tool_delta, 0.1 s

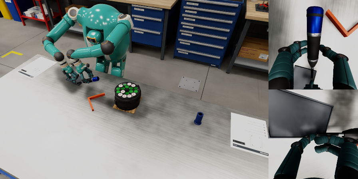R -497 986 1193, 31 94 -10, 90 -33 -29, 0, tips 0 0 146, 12 11 108, -12 11 109. L -358 933 1148, 42 89 -14, -32 0 -95, 28, tips 0 23 145, 12 -22 146, -12 -22 146. Base. Camera 1007, 0 67 74, 100 1 0

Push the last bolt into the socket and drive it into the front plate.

R500500500t500500500i500501500m500500500 L500500499500500500485t500475490i500518494m500520493 B500500500
